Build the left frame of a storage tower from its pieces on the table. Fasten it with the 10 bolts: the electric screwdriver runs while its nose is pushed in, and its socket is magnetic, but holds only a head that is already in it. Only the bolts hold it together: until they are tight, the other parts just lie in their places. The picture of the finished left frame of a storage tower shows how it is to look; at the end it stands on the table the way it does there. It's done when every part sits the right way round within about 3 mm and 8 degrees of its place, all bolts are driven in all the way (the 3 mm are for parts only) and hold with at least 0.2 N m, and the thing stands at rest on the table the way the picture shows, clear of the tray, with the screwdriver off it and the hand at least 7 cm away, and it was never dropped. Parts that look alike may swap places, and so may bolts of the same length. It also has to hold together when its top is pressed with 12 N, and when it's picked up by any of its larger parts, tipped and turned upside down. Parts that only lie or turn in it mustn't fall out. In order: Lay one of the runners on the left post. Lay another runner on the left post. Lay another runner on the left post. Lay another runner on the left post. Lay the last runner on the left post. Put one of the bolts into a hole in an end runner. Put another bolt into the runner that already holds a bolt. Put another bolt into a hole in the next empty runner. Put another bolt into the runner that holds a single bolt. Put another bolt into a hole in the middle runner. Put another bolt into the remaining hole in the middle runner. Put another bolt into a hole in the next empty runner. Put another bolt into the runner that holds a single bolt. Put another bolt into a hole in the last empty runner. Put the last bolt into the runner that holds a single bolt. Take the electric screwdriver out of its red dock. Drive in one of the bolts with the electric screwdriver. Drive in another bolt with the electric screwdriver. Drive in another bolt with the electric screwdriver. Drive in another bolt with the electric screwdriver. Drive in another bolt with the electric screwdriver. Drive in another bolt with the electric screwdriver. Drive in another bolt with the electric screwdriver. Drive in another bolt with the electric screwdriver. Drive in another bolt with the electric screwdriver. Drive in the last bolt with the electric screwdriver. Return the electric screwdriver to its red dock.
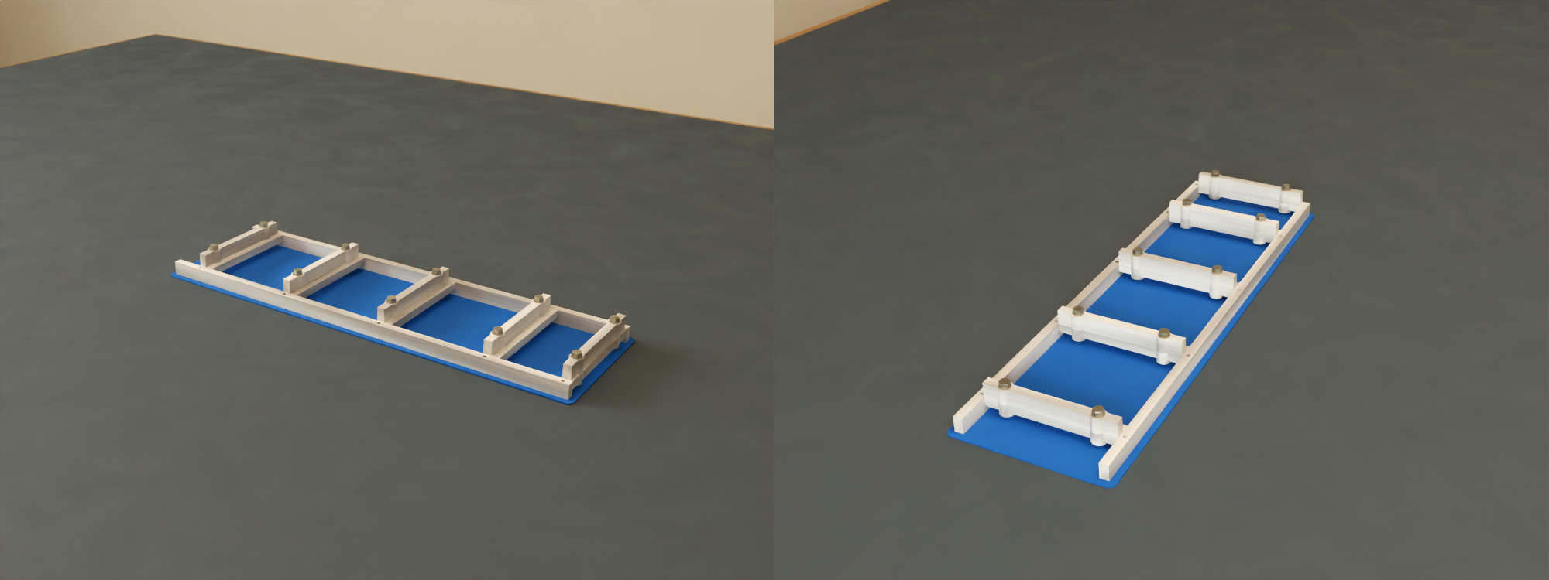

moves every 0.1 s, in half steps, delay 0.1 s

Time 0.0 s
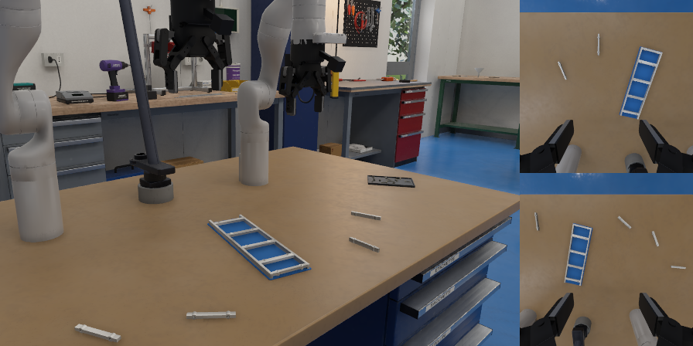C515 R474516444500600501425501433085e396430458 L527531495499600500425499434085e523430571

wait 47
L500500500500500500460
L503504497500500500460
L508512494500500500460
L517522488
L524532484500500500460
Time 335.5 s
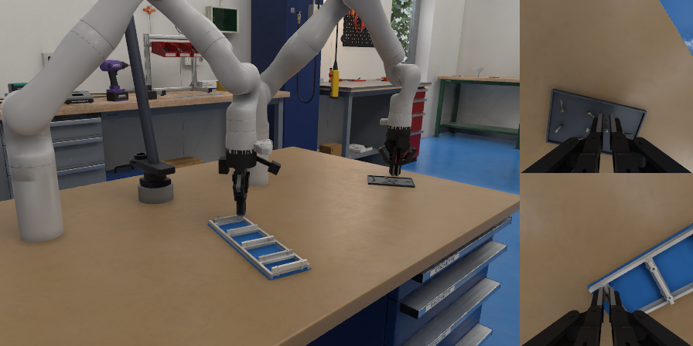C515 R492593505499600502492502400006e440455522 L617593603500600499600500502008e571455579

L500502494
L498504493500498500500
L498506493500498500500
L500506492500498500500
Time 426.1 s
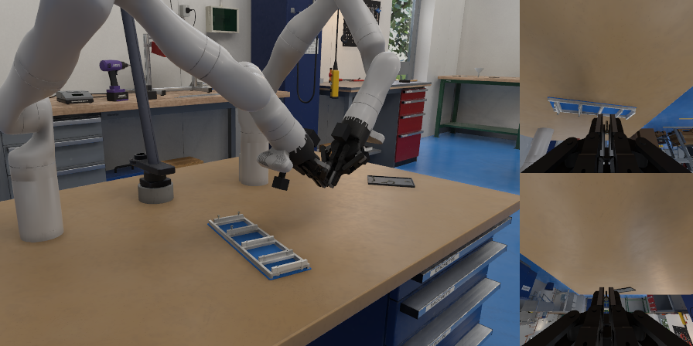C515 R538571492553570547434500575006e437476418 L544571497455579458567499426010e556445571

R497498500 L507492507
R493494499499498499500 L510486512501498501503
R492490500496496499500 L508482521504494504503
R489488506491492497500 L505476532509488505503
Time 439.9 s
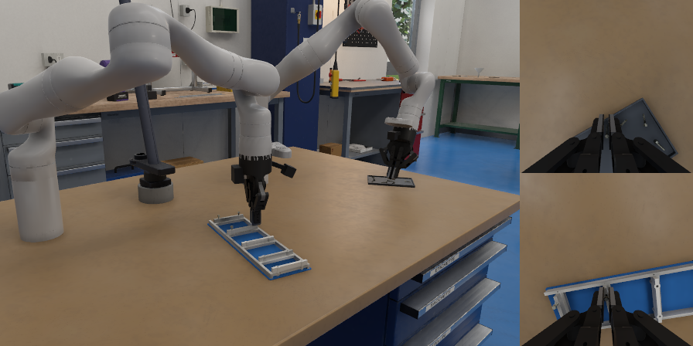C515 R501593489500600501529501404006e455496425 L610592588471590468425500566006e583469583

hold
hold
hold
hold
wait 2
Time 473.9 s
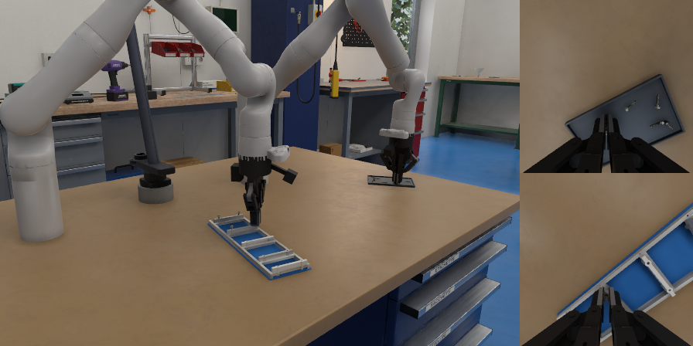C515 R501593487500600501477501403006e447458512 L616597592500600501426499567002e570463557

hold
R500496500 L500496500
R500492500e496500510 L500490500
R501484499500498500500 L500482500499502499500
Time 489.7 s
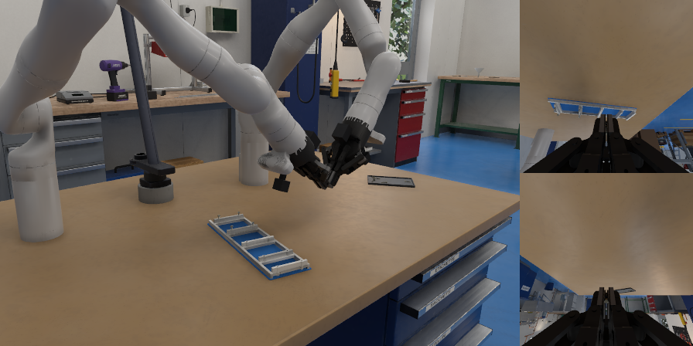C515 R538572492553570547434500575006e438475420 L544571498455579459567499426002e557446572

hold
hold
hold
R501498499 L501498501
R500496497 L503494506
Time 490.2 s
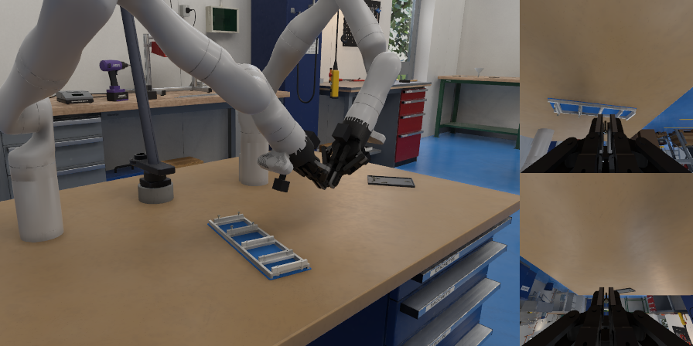C515 R538572493553570547433500575006e438475420 L544571497455579459567499426010e557446572

R494494497 L509490511
R489492498499498499500 L515486517500502497500
R480492501494494497500 L522486526500504494500
R473490505487490496500 L528488537501506493500
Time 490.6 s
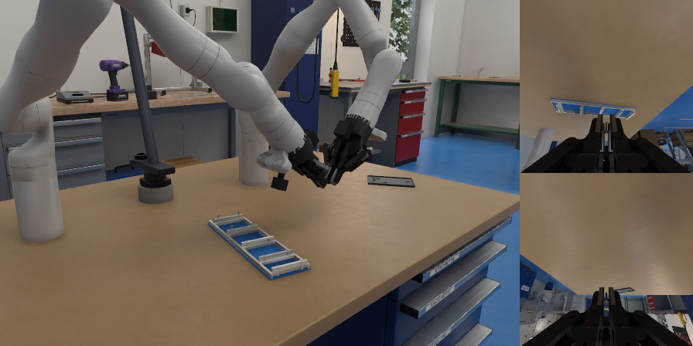C515 R537571492553570548433501574006e437474419 L546569500455579459566499425010e556444574

R462492511483482495500 L537494551501508490500
R451494520477476492500 L544498561501512487500
R440498526471470492500e484456532 L552508571502514486500
R435500537467464491500 L555516573502516483500
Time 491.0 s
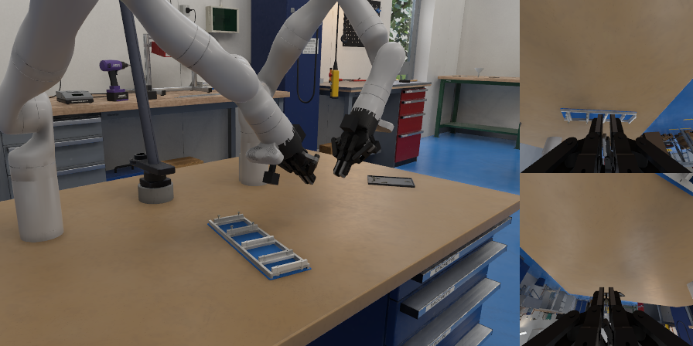C515 R529570494551573545425512565006e433467422 L554568510459583461561494421010e554442579

R432504540464458491500 L559518577504518481500
R435504537464456491500 L560518582505518480500e498496517
R440504529464454491500 L561520584505518480500
R444504522464452494500 L559522586507520481500
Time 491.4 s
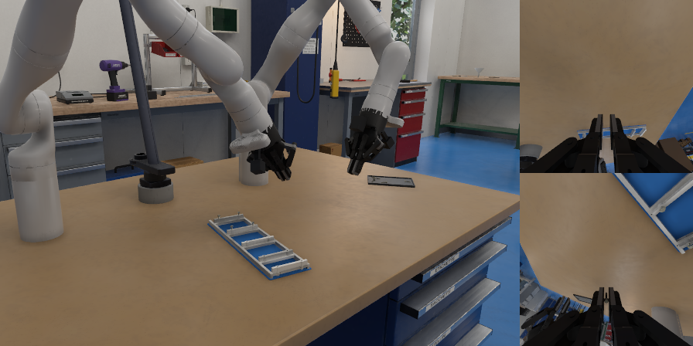C515 R515570502544581539412531535006e431457432 L566571526466588468550488414010e554441585

R451504511466452495500 L559522586507520481500
R456506500469452495500 L561520587507520481500
R462508491470450497500 L561520584508520483500
R466508484470450497500 L560518582508520483500
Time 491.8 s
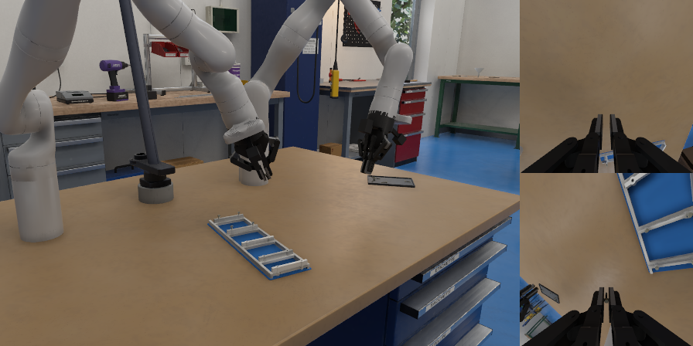C515 R505571504535588532408539493006e430453437 L579576545474593475535485407010e555441590

R471506481472448498500 L559518580508520486500
R471506478472448501500 L558518579508520486500
R474506473473450502500e512528473 L555518579509520484500
R478508471476450502500 L555516579509520484500e511510544
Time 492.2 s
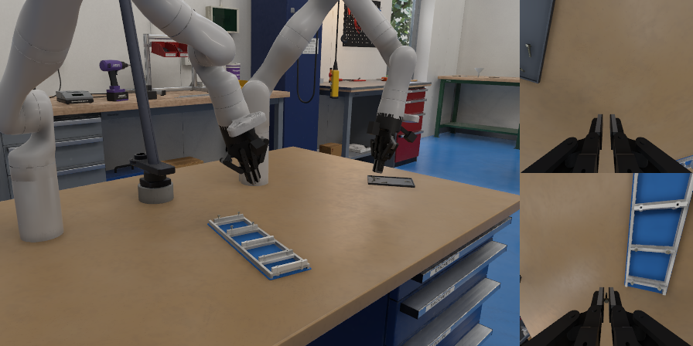C515 R498572500526593524420535451006e430455434 L591580562482597484519487403010e558443595

R486510462479450502500 L552516579508518486500e516516562
R490512458480452503500 L550516575510518487500e515518563
R494514451482454505500e513536471 L550514569510516487500e514520558
R500516442480452506500e520562453 L549520565508516488500e519524556
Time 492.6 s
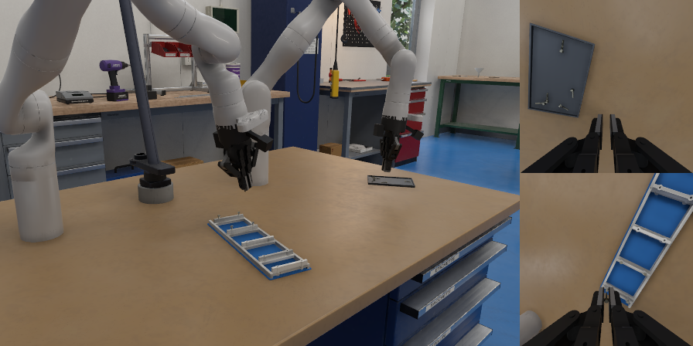C515 R495573493517597517444524420006e432462427 L603583579490599492504492400010e561446607

R504516432482450508500e525586438 L546524559507514490500e519528550
R509520429485452508500e524592443 L537524546507512493500e518526539
R512522432485456508500e523586455 L527522536505510494500
R512524437486460506500 L519522526504506496500
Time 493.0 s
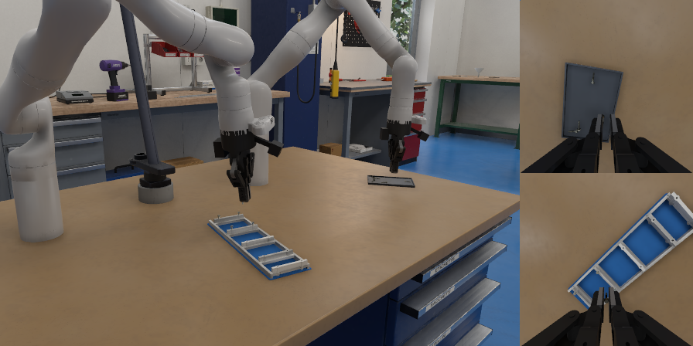C515 R495576480508599510477511403006e436478416 L612588592497600497493497400010e565452618

R510526443487464507500 L512524519503504497500
R508528453492470506500 L506520508
R505528466493478504500 L500516503
R504524479494486503500 L500506500501500499500
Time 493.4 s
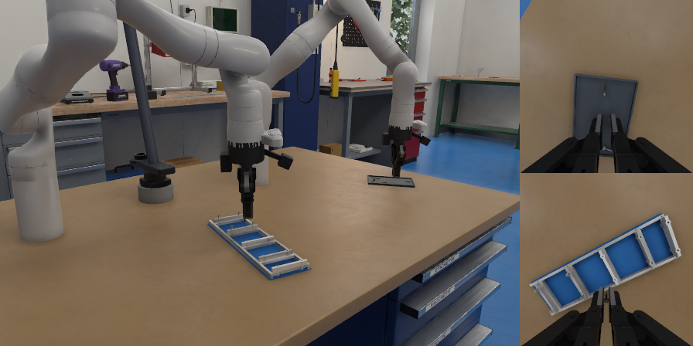C515 R497582468501600503503503400006e439488412 L615593596498600499489499401010e568455620

R502522489
R501518496500498500500
R500512500 L500500500
R500506500
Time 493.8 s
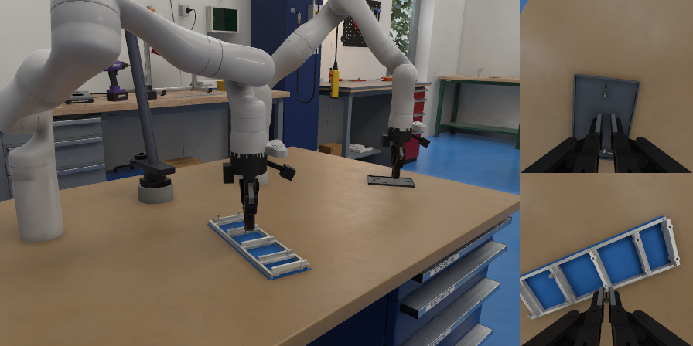C515 R498586465500600501510501401006e440491411 L615593596499600500489500401010e568455619

hold
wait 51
R500504500
R501508501
R500512503
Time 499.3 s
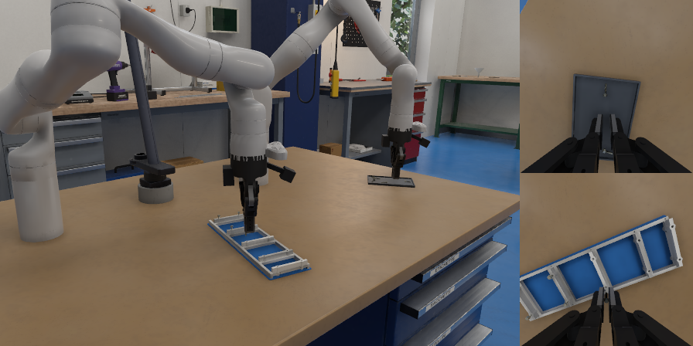C515 R498587465500600501510501401006e440491411 L615593596499600500489500401010e568455619

R500512503
R501510501
R501506501
R500504500
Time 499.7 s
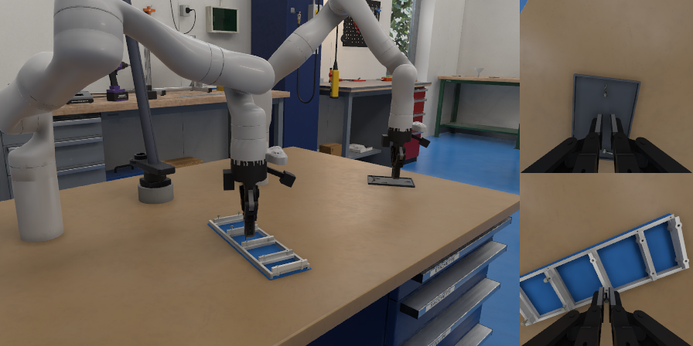C515 R498590465500600501510501401006e441492411 L615593596499600500489500401010e568455619

R499506499
hold
hold
hold
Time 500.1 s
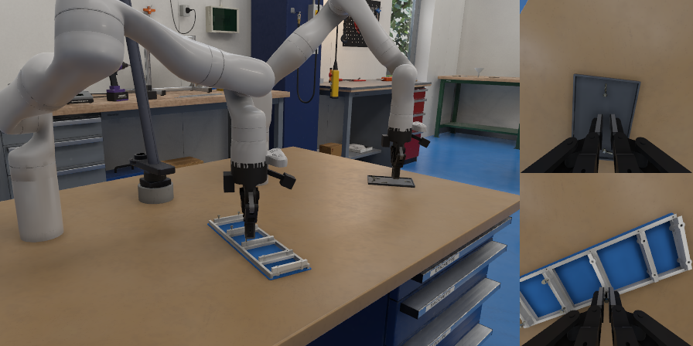C515 R498591465500600501510501401006e441493411 L615593596499600500489500401010e568455619

hold
hold
hold
hold
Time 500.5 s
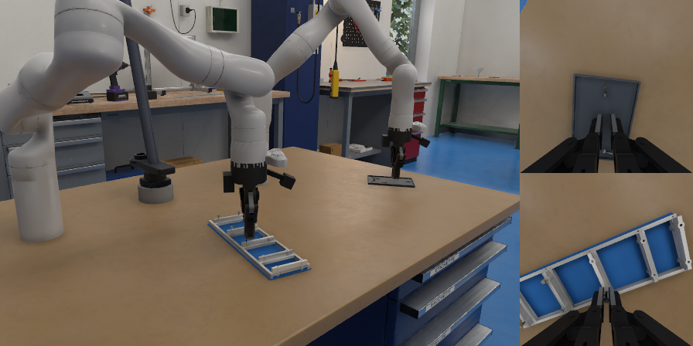C515 R498591465500600501510501401006e441493411 L615593596499600500489500401010e568455619

hold
hold
hold
hold
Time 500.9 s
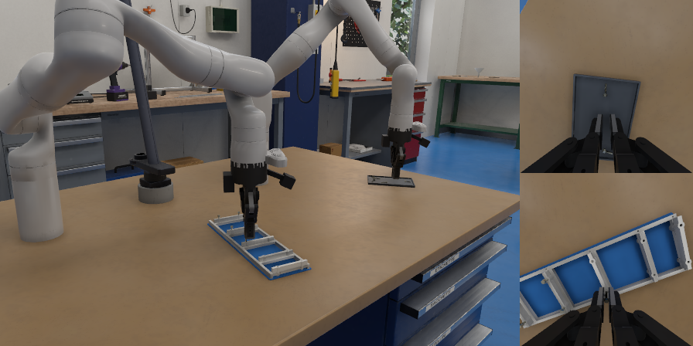C515 R498591465500600501510501401006e441493411 L615593596499600500489500401010e568455619

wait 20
R500502500
R501504499
R500508497
R499512499
R499514499
R499516499
R499518499
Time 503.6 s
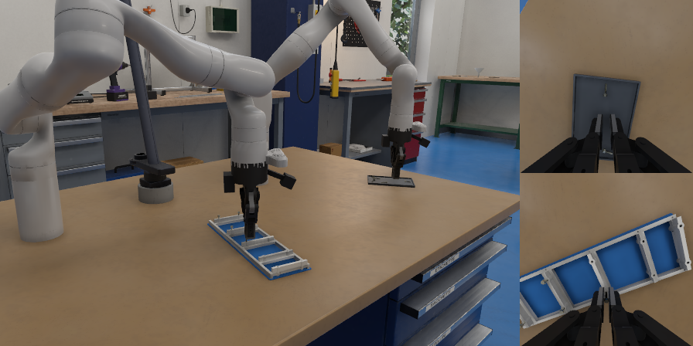C515 R498591465500600501510501401006e441493411 L615593596499600500489500401010e568455619

R497520500
hold
hold
hold
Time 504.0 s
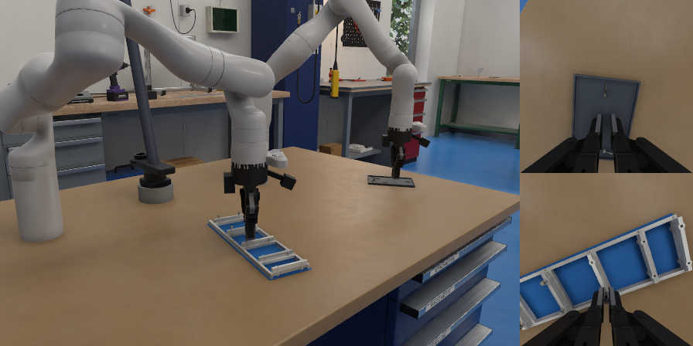C515 R498591465500600501510501401006e441493411 L615593596499600500489500401010e568455619

hold
hold
hold
hold
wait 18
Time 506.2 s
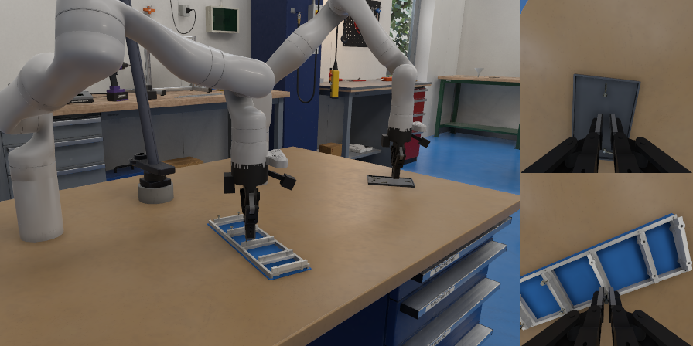C515 R498591465500600501510501401006e441493411 L615593596499600500489500401010e568455619

hold
hold
hold
hold
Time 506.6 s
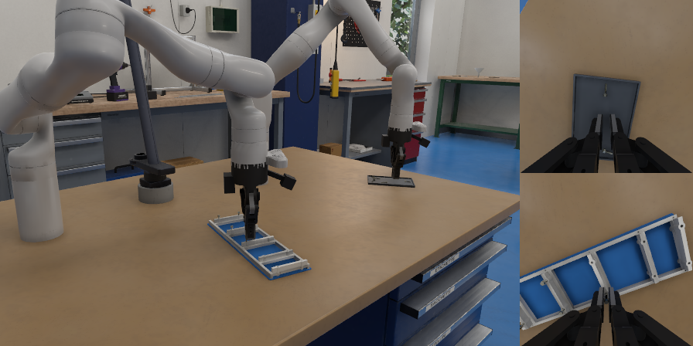C515 R498591465500600501510501401006e441493411 L615593596499600500489500401010e568455619

hold
hold
hold
hold
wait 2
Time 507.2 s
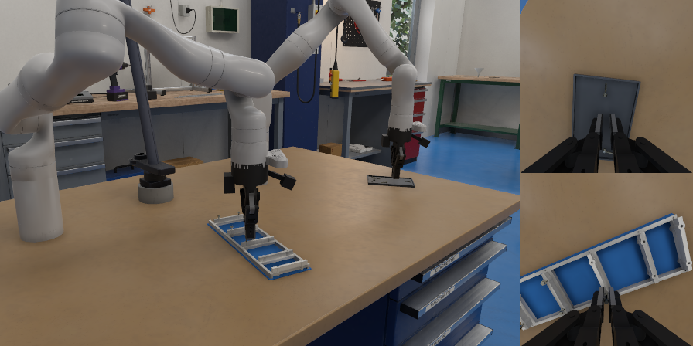C515 R498591465500600501510501401006e441493411 L615593596499600500489500401010e568455619

hold
hold
hold
hold
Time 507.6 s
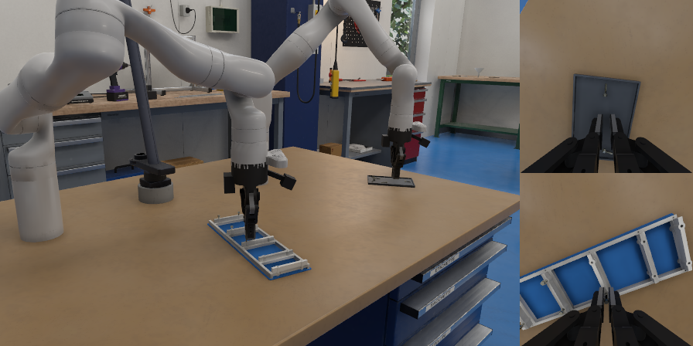C515 R498591465500600501510501401006e441493411 L615593596499600500489500401010e568455619

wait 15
R496512499
R497510500
R496508499
hold
hold
R499510499499500501500
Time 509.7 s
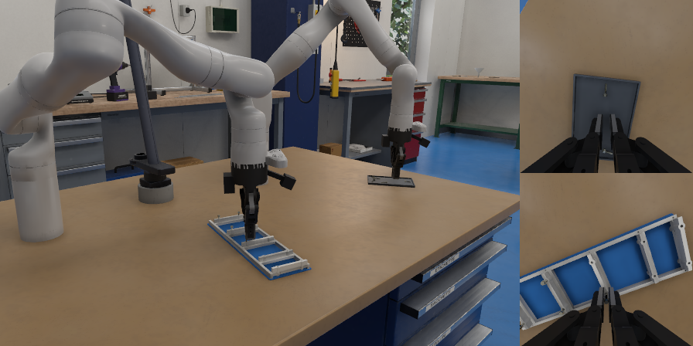C515 R498591465501600501510501401006e441493411 L615593596499600500489500401010e568455619

R497514497
hold
R497516497
hold
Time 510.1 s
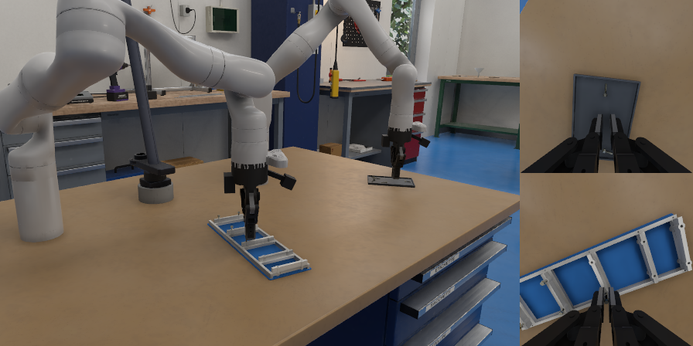C515 R498591465500600501510501401006e442493411 L615593596499600500489500401010e568455619

hold
hold
hold
hold
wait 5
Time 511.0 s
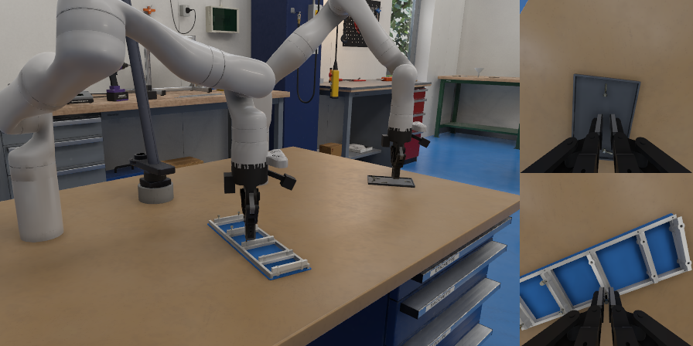C515 R498591465500600501510501401006e442493411 L615593596499600500489500401010e568455619

hold
hold
hold
hold
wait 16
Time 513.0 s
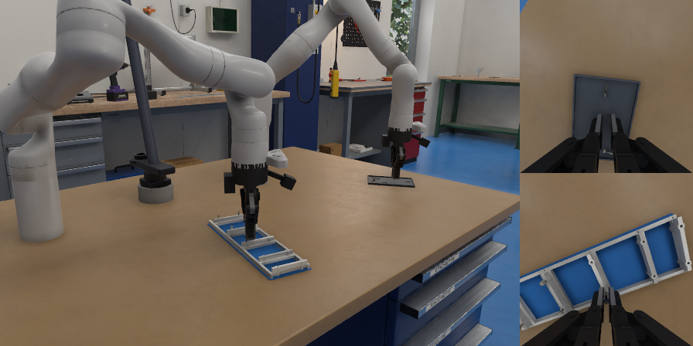C515 R498591465500600501510501401006e442493411 L615593596499600500489500401010e568455619

hold
hold
hold
hold
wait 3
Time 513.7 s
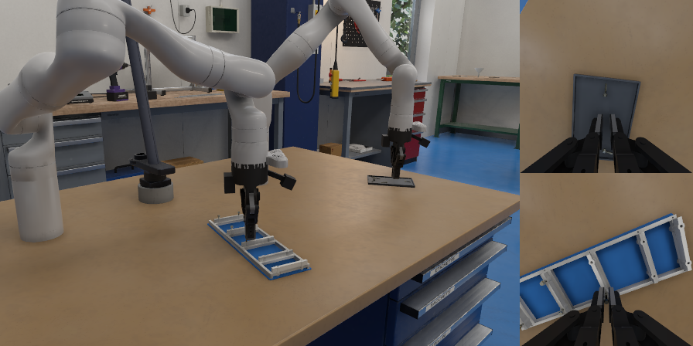C515 R498591465500600501510501401006e442493411 L615593596499600500489500401010e568455619

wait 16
R496514499
R496512499
R496508499
hold
hold
R497510500
R497512500
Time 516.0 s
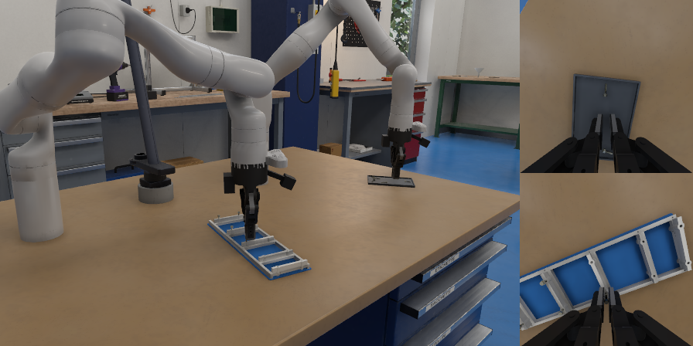C515 R498591465500600501510501401006e441493411 L615593596499600500489500401010e568455619

R497514500
R497516500
hold
hold
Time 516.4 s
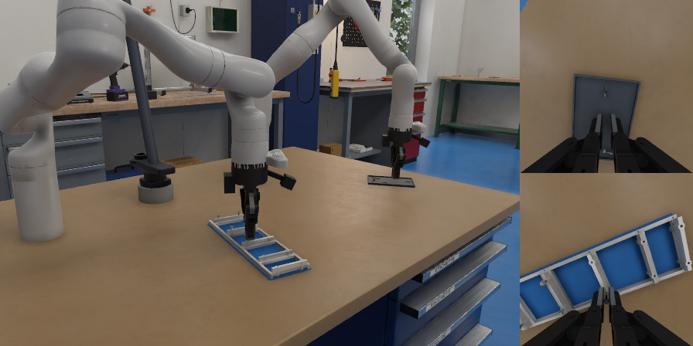C515 R498591465500600500510500401006e442493411 L615593596499600500489500401010e568455619

hold
hold
hold
hold
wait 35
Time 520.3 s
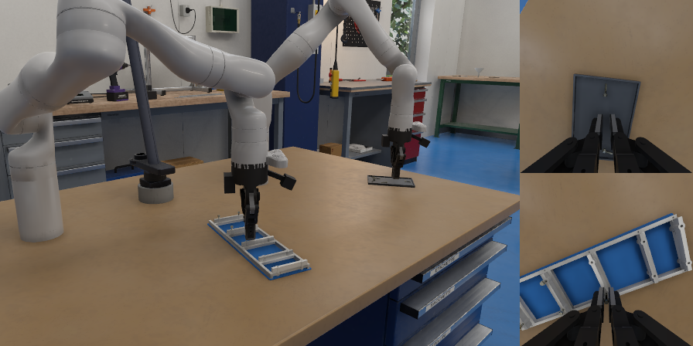C515 R498591465500600500510500401006e442493411 L615593596499600500489500401010e568455619

hold
hold
hold
hold
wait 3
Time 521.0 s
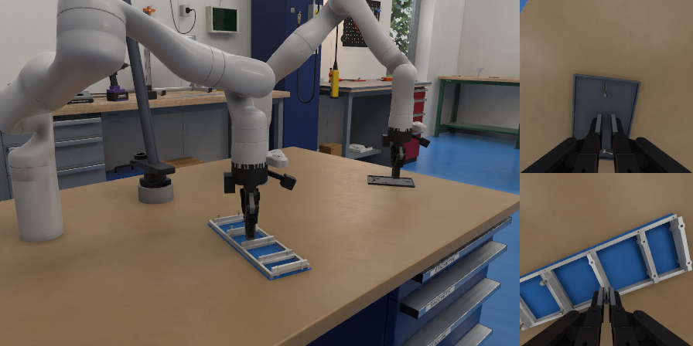C515 R498591465500600500510500401006e442493411 L615593596499600500489500401010e568455619

hold
hold
hold
R499514499
R499510499
R499508499
hold
R499510499
R499512499
R499514499
hold
R497516500
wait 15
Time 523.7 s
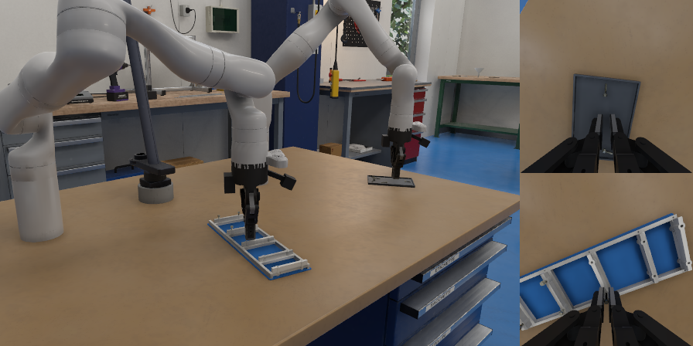C515 R498591465500600500510500401006e442492411 L615593596499600500489500401010e568455619

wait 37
R497512500
R497508500
R497508497
hold
R497510497
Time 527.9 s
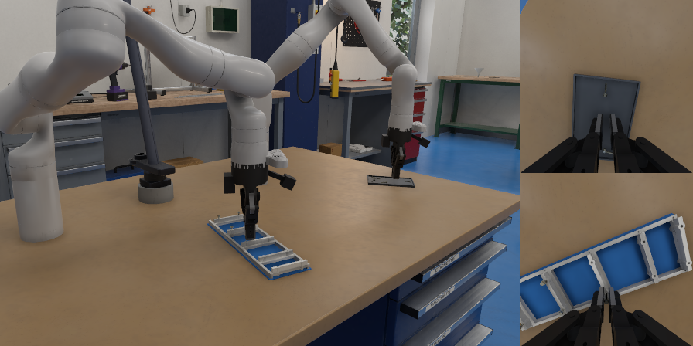C515 R498591465500600501510501401006e442492411 L615593596499600500489500401010e568455619

R499512499
R499514499
hold
R497516497
hold
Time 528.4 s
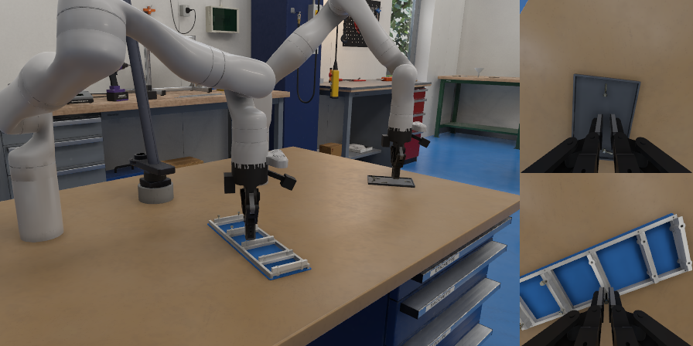C515 R498591465500600501510501401006e442492411 L615593596499600500489500401010e568455619

hold
hold
hold
hold
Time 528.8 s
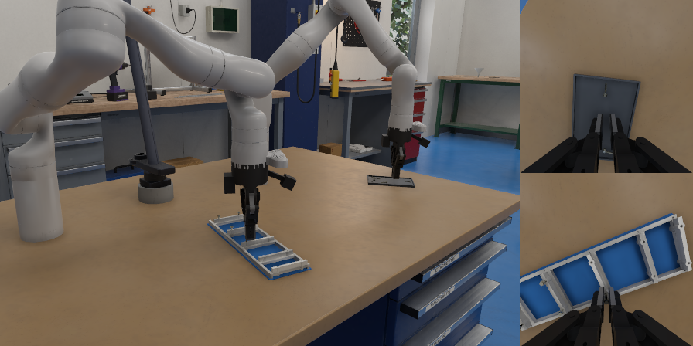C515 R498592465500600501510501401006e442492411 L615593596499600500489500401010e568455619

hold
hold
hold
hold
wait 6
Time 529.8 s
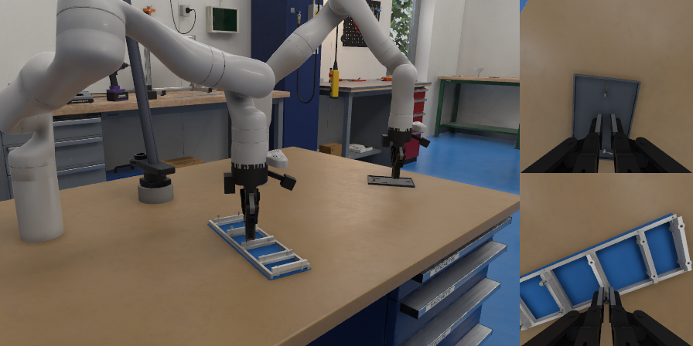C515 R498592465500600501510501401006e442492411 L615593596499600500489500401010e568455619

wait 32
R497514500
R497510500
R497508500
hold
R496508499
R496510499
R496512499
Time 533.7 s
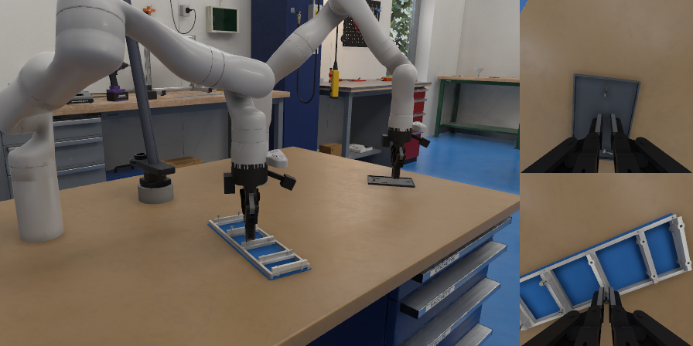C515 R498592465500600501510501401006e441492411 L615593596499600500489500401010e568455619

R496514499
R496516499
hold
hold
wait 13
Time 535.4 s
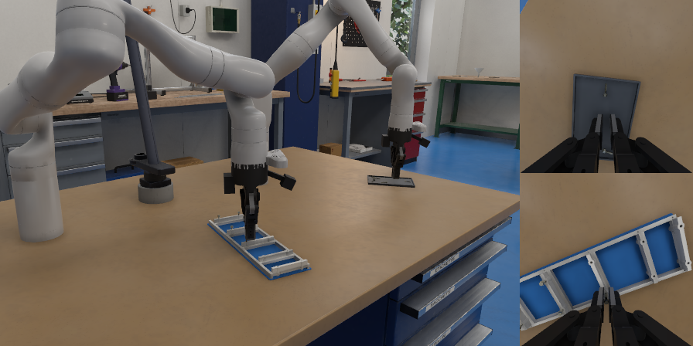C515 R498592465500600501510501401006e441492411 L615593596499600500489500401010e568455619

hold
hold
hold
hold
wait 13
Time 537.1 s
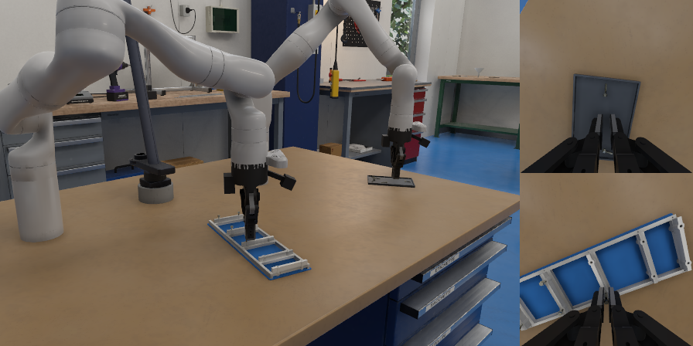C515 R498592465500600501510500401006e441492411 L615593596499600500489500401010e568455619

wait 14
R496512499
R496510499
hold
hold
hold
R496512499
R496514499
R496516499
hold
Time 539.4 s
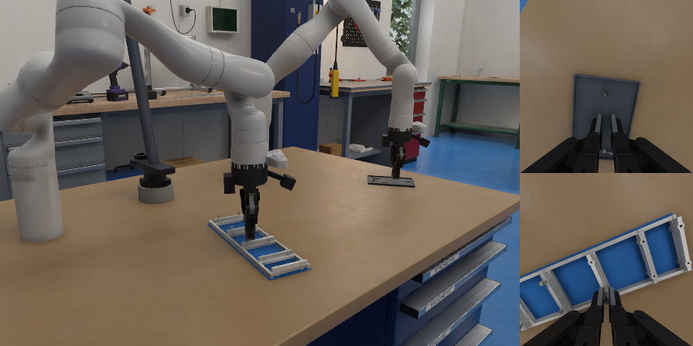C515 R498592465500600501510501401006e441492411 L615593596499600500489500401010e568455619

hold
hold
hold
hold
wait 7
